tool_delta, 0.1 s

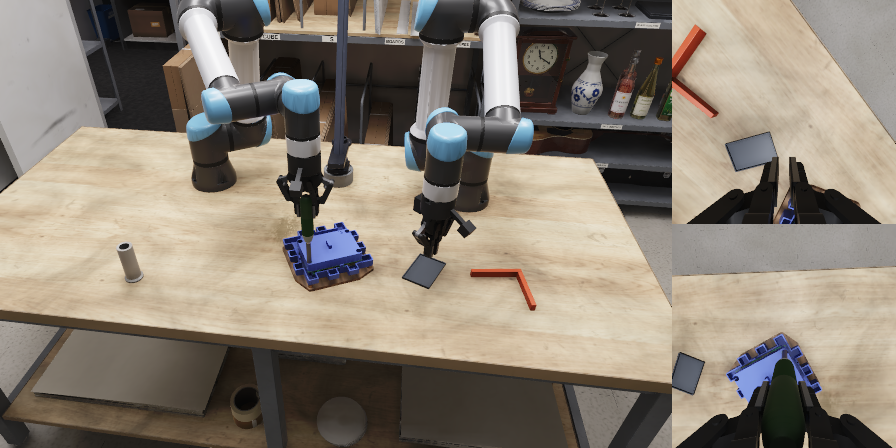R -72 685 971, 1 100 -4, -98 1 17, 30. L 219 744 898, 0 100 1, -75 1 -66, 11. Camera 917, 0 60 80, 100 0 0

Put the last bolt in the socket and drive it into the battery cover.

R499500506500500500480 L500500500
